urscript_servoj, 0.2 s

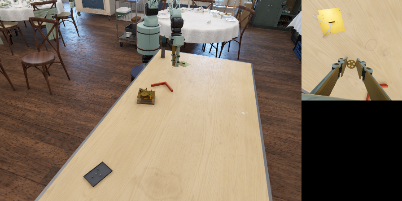R joints 82 49 89 -2 30 -97, 157 -934 76, 1 -22 -97, 30 -93 22, 39. Torso joints 57. Base. Camera -239 -2537 867, 9 80 -59, 100 -10 2
servoj([1.4288, 0.8471, 1.5505, -0.0342, 0.5163, -1.7013])
rq_move(199)
set_torso([0.057])
set_base([0.000, 0.000, 0.0000])

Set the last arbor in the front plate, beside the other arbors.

servoj([1.4288, 0.8234, 1.5418, -0.0315, 0.5497, -1.7045])
rq_move(213)
